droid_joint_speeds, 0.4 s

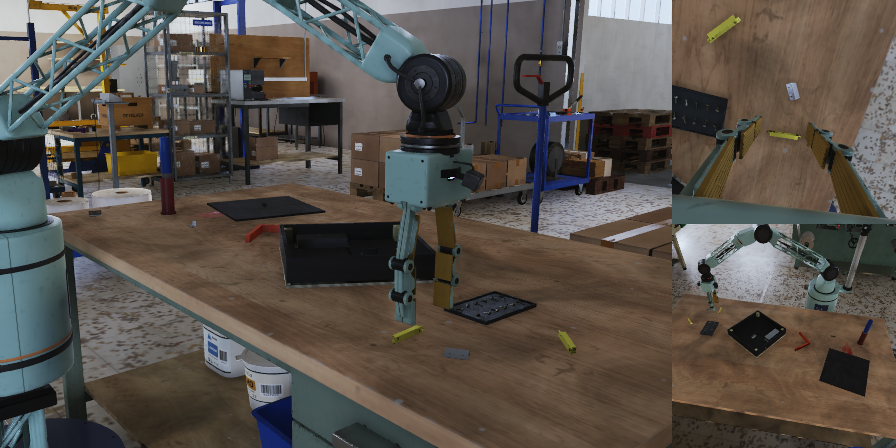R joints 66 54 68 0 58 17, 430 -890 69, 0 0 -100, -99 -11 0, 87. Torso joints 5. Base. Camera -318 -1577 419, 62 75 -22, 77 -63 0

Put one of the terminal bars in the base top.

[-0.01, -0.03, 0.12, 0.00, -0.09, 0.03, 0.51, 0.000, 0.000, 0.000, 0.000]
